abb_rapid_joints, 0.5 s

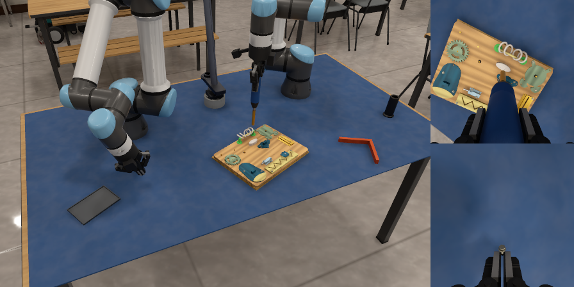R joints -36 -2 132 111 80 -31, 405 -456 77, -17 32 -93, 13 94 30, 2. L joints 39 1 96 97 90 84, 365 6 297, 0 0 -100, -72 70 0, 32. Camera 1337 -578 925, -71 31 -63, 40 92 1
T_ROB_R: MoveAbsJ [-35.7,-1.7,132.1,110.8,80.3,-31.2], vmax, fine, tool0;
T_ROB_R: g_MoveTo 2.0;
T_ROB_L: MoveAbsJ [38.5,1.0,96.4,97.4,90.0,84.4], vmax, fine, tool0;
T_ROB_L: g_MoveTo 32.3;

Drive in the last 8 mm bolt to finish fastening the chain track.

T_ROB_R: MoveAbsJ [-30.7,3.9,127.3,98.7,74.8,-12.6], vmax, fine, tool0;
T_ROB_R: g_MoveTo 0.0;
T_ROB_L: MoveAbsJ [45.1,9.5,85.9,95.6,89.9,68.9], vmax, fine, tool0;
T_ROB_L: g_MoveTo 0.0;
